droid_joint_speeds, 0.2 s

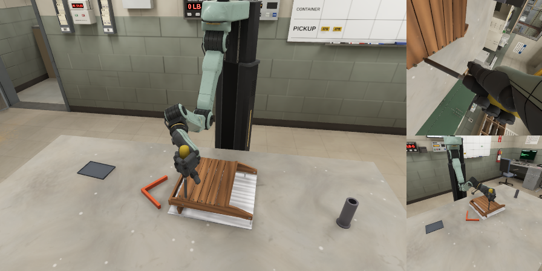R joints -21 28 98 33 -63 -112, 743 348 227, 92 21 -33, -26 95 -13, 0, tips 79 115 95, 28 41 86, 7 39 85, -15 35 74. Torso joints 548. Base. Camera 1147 823 768, -64 -56 -53, -65 76 -1

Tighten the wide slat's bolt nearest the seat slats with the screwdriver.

[0.00, -0.01, -0.03, 0.01, 0.03, -0.02, 1.00, 0.000, 0.000, 0.000, 0.000, 0.000, 0.000, 0.002, 0.001, -0.005, 0.000, 0.000, 0.000, 0.000, 0.000, 0.000, 0.00]
